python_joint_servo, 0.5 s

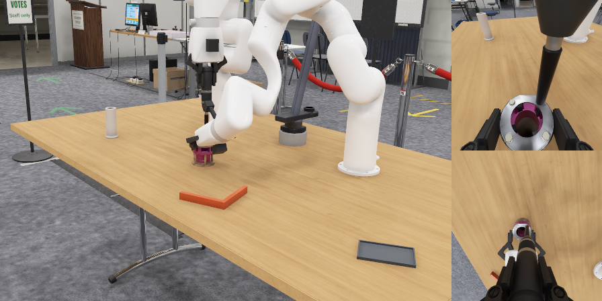R joints 14 -8 28 119 4 67 146, 381 -22 265, 1 2 -100, -96 28 0, 31. L joints -114 -32 131 131 92 81 30, 407 6 70, -23 -83 -50, -96 27 -1, 67. Camera 1348 1200 510, -62 -73 -29, -76 65 2
right.servo_j([0.250, -0.140, 0.484, 2.072, 0.078, 1.172, 2.549])
right.gripper.move(0.031)
left.servo_j([-1.983, -0.554, 2.294, 2.279, 1.607, 1.413, 0.519])
left.gripper.move(0.067)

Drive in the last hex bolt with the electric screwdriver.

right.servo_j([0.250, -0.139, 0.483, 2.090, 0.084, 1.150, 2.545])
right.gripper.move(0.000)
left.servo_j([-1.983, -0.555, 2.294, 2.278, 1.607, 1.413, 0.522])
left.gripper.move(0.050)
